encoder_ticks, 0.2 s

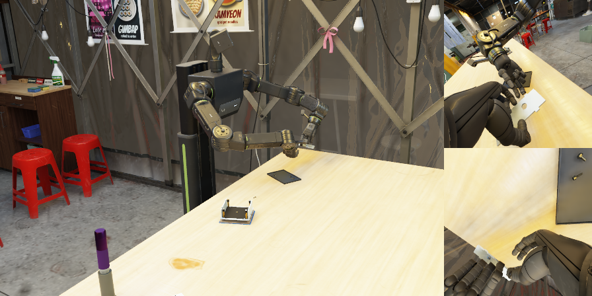R joints 54 30 -67 81 -69 66 -63, 496 23 101, -17 99 1, -16 -2 -99, 22, tips 13 22 105, 20 57 106, 5 57 105, -8 33 56, -18 33 50. L joints 65 36 -71 84 103 -71 -38, 501 83 97, -25 -2 -97, -14 99 2, 18, tips 13 -19 91, 14 -61 91, 5 -37 58, -8 -34 52, -18 -34 47. Torso joints 678. Base. Camera 1469 -1981 837, -55 78 -31, 82 57 -5
2668,2385,1281,2964,1259,2795,1332,22,13,22,105,20,57,106,5,57,105,-8,33,56,-18,33,50,2784,2456,1238,3000,3220,1244,1610,18,13,-19,91,14,-61,91,5,-37,58,-8,-34,52,-18,-34,47,678,0,0,2048

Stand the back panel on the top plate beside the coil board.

2666,2395,1284,2976,1267,2799,1342,22,13,22,105,20,57,106,5,57,105,-8,33,56,-18,33,50,2806,2459,1207,3010,3240,1259,1613,15,14,-21,90,14,-60,91,5,-37,58,-8,-34,52,-18,-34,47,675,0,0,2048
